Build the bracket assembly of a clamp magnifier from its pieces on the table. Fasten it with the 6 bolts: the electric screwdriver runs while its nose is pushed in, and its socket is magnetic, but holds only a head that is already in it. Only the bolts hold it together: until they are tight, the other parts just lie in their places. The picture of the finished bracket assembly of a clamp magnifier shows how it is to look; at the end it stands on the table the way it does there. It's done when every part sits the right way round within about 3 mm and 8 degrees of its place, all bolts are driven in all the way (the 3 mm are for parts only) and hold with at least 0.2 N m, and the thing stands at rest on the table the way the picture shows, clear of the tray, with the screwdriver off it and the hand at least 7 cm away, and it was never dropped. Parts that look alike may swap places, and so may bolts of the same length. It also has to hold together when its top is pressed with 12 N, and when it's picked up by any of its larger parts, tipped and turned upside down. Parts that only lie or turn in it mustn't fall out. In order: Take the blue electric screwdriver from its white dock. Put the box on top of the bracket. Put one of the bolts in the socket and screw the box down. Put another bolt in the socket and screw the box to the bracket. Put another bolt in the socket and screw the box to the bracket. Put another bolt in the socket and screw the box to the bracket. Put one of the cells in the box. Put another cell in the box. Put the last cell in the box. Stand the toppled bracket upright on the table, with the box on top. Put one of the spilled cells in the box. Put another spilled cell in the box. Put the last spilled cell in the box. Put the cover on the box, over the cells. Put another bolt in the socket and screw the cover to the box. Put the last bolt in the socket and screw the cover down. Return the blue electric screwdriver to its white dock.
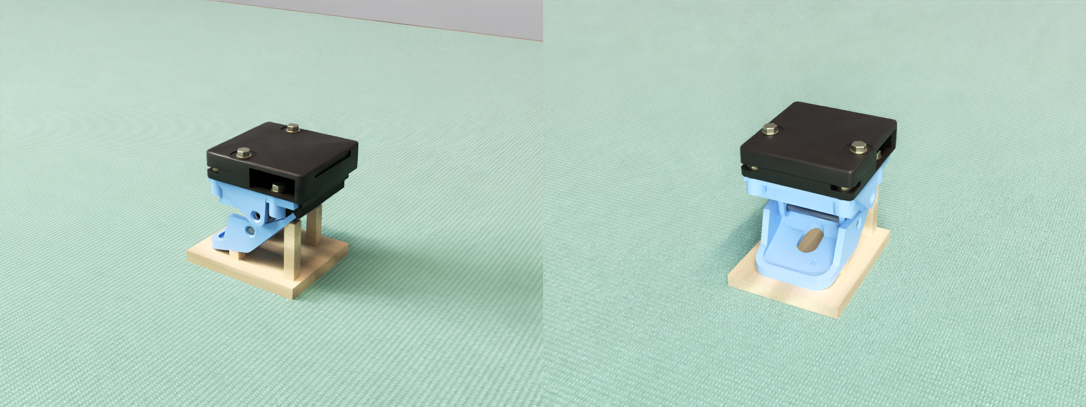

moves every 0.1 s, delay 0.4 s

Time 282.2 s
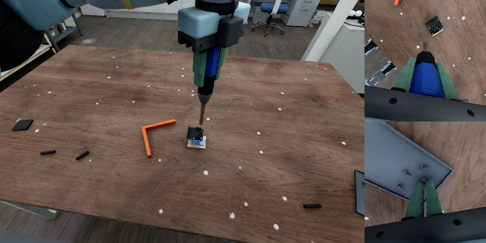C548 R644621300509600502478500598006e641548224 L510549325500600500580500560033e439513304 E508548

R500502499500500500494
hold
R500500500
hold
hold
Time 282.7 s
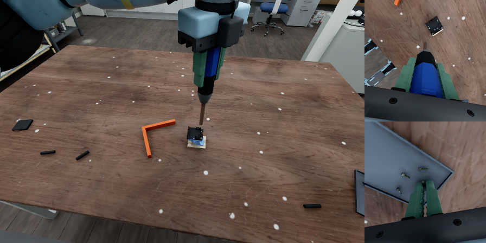C548 R643622300509600502479500598004e641549225 L510549325500600500580500560033e439513304 E508548

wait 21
R500497500
R499492500
R492486501500501502500
R481483502499502506500
R466484505498502510500
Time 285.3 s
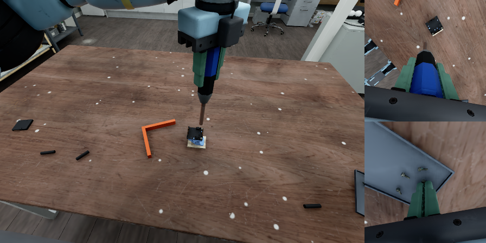C548 R643622300509600502478500598002e641549225 L510549325500600500580500560033e439513304 E508548

R452488507497503514500
R445493509497504516500
R444496511497504517500
R444496512498504517500
R444495511498504517500e495504516
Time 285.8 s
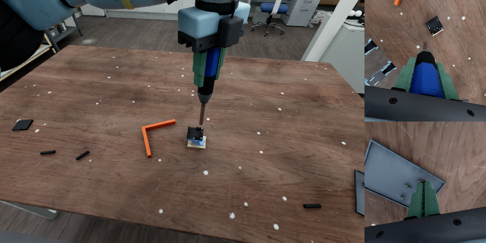C548 R629614302495600499482500598002e640548227 L510549325500600500580500560033e439513304 E508548

R443494510498505517500
R443493510499505517500
R442494510499504517500
R443495510499504517500
R443494510500504517500e492509515
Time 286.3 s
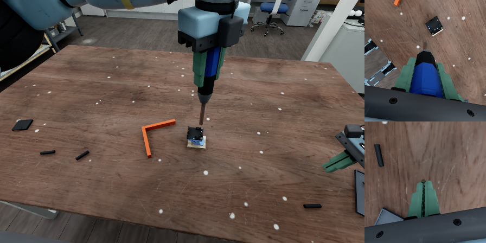C548 R598611308464593496491500600002e638551236 L510549325500600500580500560033e439513304 E508548

R444493511500504517500
R444492512500504517500
R445492511500505517500
R445491511501505517500
R446491511501504517500e487516515
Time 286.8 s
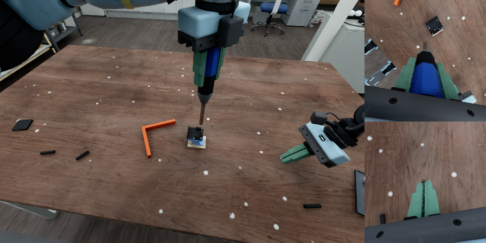C548 R567608314437577499498500600002e633557245 L511549325500600500580500560033e439513304 E508548

R447492511501504517500 L499501500
R448493512502505517500 L499505501500499500500
R448493511502505516500 L499512501500497500500
R448492511502504516500 L498518501500496500500
R456493509502504513500 L498516501500497500500
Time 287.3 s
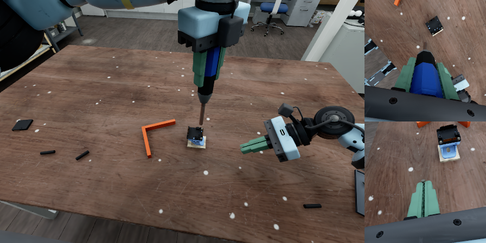C548 R537603319416554505506501600002e626566253 L510549325500600500580500560033e439513304 E508548

R470496506502503509500 L498511501500498500500
R484497503501502505500 L499506500500498500500
hold
hold
hold
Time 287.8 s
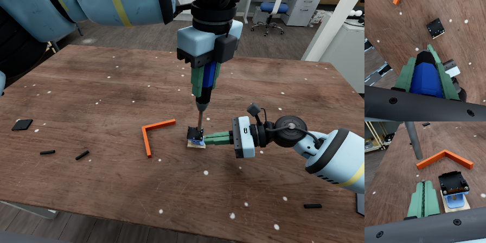C548 R512600324406530512513500599002e615578259 L510557326500600500577500564033e437517305 E508548

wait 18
L501500499500501500500
L502503498500503500500
L502506498500504500500
L502506498500504500500
L501505499500503500500
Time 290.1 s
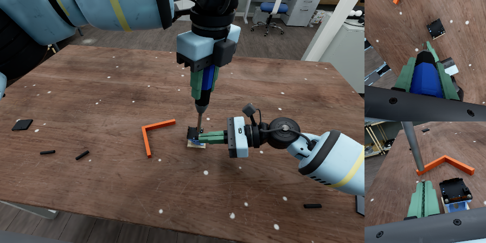C548 R511600325405529513514500599002e614579260 L509557326500600500576500565033e437517306 E508548

L500504499
L500503500
L500501501
L500500501
L499500500500498500500
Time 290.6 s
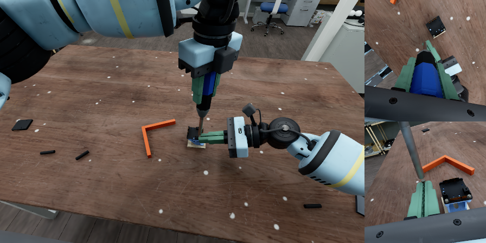C548 R511600325405529513514500599002e614579260 L510561325500600500580500560033e437519306 E508548

L499500499500497500500
L500499498500497500500
R500499500 L502499498500497500500
L502499500500497500500
L501500501
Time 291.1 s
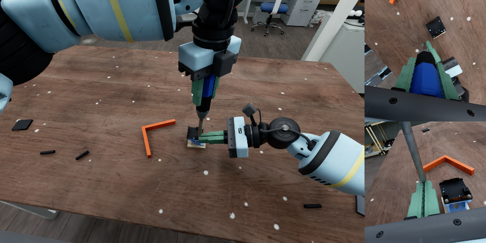C548 R511600325405529513514500599002e614579260 L510562325500600500579500562033e436520306 E508548

L500500501499502500500
L499501500500504500500
L499500499500504500500
hold
L500500500500500500500
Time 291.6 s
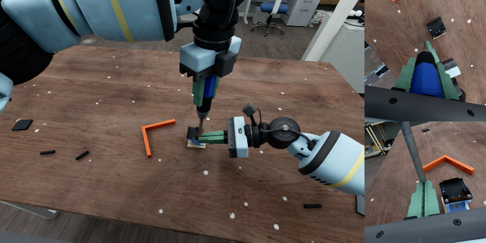C548 R511600325405529513514500599002e614579260 L511562325499600500576500564033e437520306 E508548

L500500500500498500500
hold
L500500499
hold
R500499500501500501500
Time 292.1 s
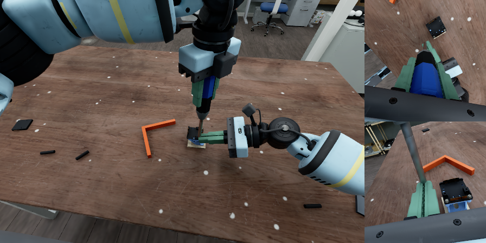C548 R511600325405529513514500599002e614579260 L511563325500600500579500562033e437520306 E508548

hold
L500500500
hold
hold
hold
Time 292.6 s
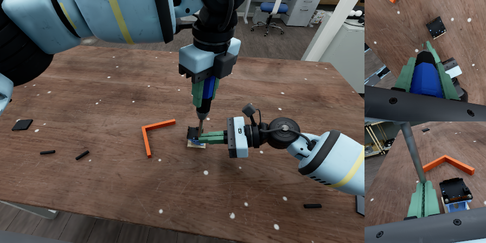C548 R511600325405529513514500599002e614579260 L511563325500600501578500562033e437520306 E508548

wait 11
R500500500500500500540
R500500500500500500540
R500500499500500500540
R500500499500500500540
R500501500499500500540
hold
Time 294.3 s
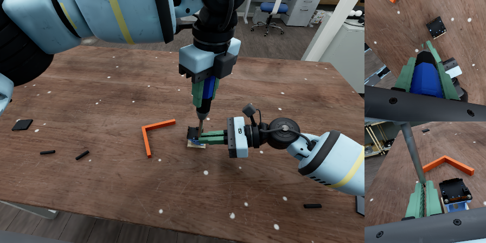C548 R511600325405529513514500599020e614579260 L510563325500600500578500562033e437520306 E508548

hold
hold
hold
hold
hold
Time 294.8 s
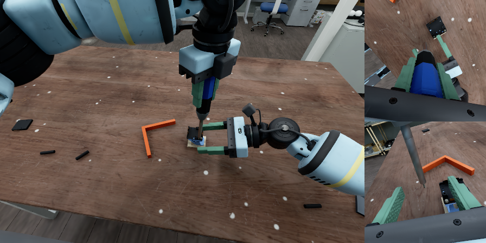C548 R511600325405529513514501599075e614579260 L511563325500600500578500562033e437520306 E508548

R504499499
R509499498
R517501499500500499500e509493494
R523504502500500496500
R520509510499500491500 L500498500
R512514518498499486500 L500498501
R506515522498499484500 L498499508
R504516521498500484500 L496501516
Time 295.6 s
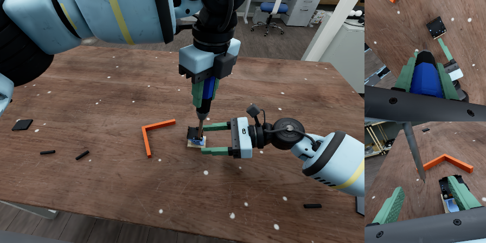C548 R516600325406530513514500599075e617577258 L511563325500600500578500562033e437520306 E508548

R495519517499500488500 L495503521
R484521512499500492500 L495504523
R476523508 L495505524
R474521505 L495505523
R477517503 L496506521
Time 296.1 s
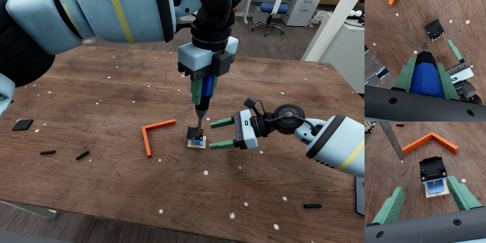C548 R521608334416553511513500599075e612569268 L509563330500600500578500562033e437521307 E508548

R482512502 L497508518
R488508502 L498511510
R493505501 L499512503
L499509501
L500506500
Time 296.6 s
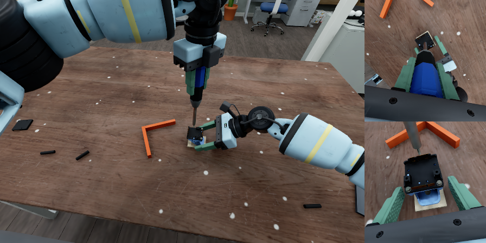C548 R509619338419557510513500599075e601574273 L507567342500600500578500562033e439524307 E508548

R500500500
hold
L500499500
R500500500500500500460
R500500500500500500460
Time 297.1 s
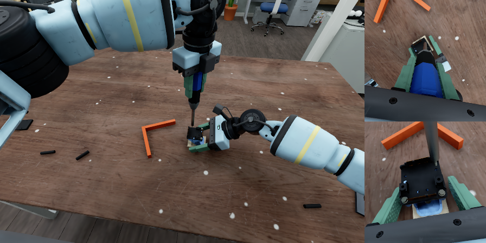C548 R506621338419557511513500599075e599575274 L506573344500600500578500562033e439527308 E508548

R500500499500500500460
R500499499500500500460
R500500500500500500490
R500500500500500500490
R500500500500500500490
